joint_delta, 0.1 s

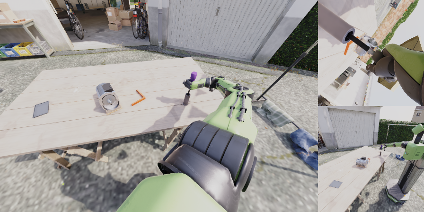R joints -19 73 37 82 -27, 386 -655 196, 99 -15 -8, 14 98 -13, 0, tips 27 63 118, 17 51 120, 6 38 70, -9 35 63. Torso joints 676. Base. Head -48 50. Camera 102 -58 667, 43 -48 -77, -74 -67 0

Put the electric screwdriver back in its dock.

R500495503493494500t493519488i503483491m500500498r500502497 T472 B500500500 E500500
